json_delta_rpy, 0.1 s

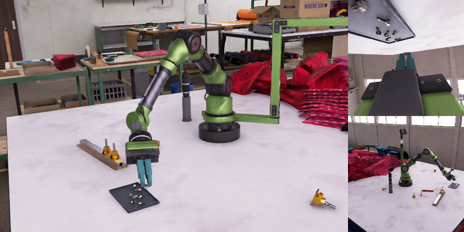R 584 -51 66, 71 43 -56, -55 84 -5, 8. Camera 1450 399 540, -89 -36 -29, -37 93 -4

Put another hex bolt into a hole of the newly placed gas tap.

{"arm": {"position": {"x": -4.0, "y": -13.4, "z": 10.9}, "rotation": {"roll": -6.2, "pitch": -1.1, "yaw": 4.4}, "grip": 0.00}}
